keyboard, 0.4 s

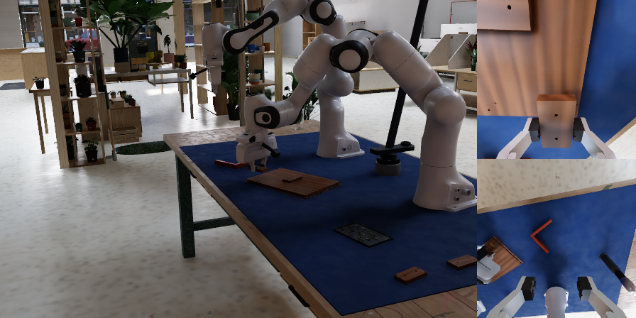R -115 280 2209, 0 100 0, -15 0 99, 50. L 59 547 1899, 2 100 -2, -70 0 -71, 36. Camera 610, -1 26 97, 100 3 0

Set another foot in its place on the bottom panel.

L> d4 r3 s5 i1 e27 x6
